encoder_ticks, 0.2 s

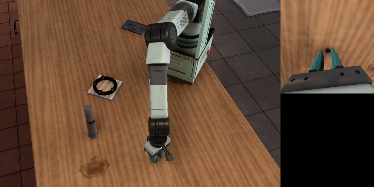R joints -88 71 23 70 -31 45 143, -109 555 797, 1 -1 -100, 40 91 0, 26. Camera -339 1163 1928, 30 -59 -75, -89 -45 0
1041,2856,2306,2844,1691,2563,3678,26

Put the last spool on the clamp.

1038,2868,2302,2835,1690,2555,3678,26
